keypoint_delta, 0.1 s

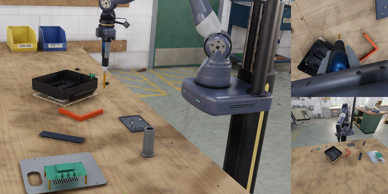R -144 438 1760, -1 100 0, 39 0 -92, 34. Base. Camera 664, 3 33 94, 100 -8 0

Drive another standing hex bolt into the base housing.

R503533497514499469487499531 B500500500
